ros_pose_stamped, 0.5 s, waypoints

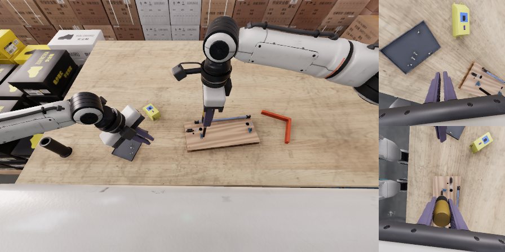R 422 -54 180, 0 1 -100, 100 0 0, 34. L 390 163 73, 15 -32 -94, 68 -66 33, 9. Base. Camera 138 1 594, 52 1 -86, 1 -100 0
right_pose: {position: {x: 0.4223, y: -0.0536, z: 0.1803}, orientation: {x: -0.708, y: -0.707, z: -0.003, w: 0.001}}
right_gripper: {position: 0.0338}
left_pose: {position: {x: 0.3895, y: 0.1628, z: 0.0732}, orientation: {x: 0.910, y: 0.375, z: 0.007, w: 0.177}}
left_gripper: {position: 0.0090}
base: {forward: 0.0000, left: 0.0000, turn_left: 0.000}

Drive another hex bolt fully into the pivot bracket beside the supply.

right_pose: {position: {x: 0.4223, y: -0.0535, z: 0.1814}, orientation: {x: -0.708, y: -0.707, z: -0.003, w: 0.001}}
right_gripper: {position: 0.0243}
left_pose: {position: {x: 0.3796, y: 0.2360, z: 0.0364}, orientation: {x: 0.821, y: 0.550, z: -0.123, w: 0.092}}
left_gripper: {position: 0.0095}
base: {forward: 0.0000, left: -0.0001, turn_left: -0.001}
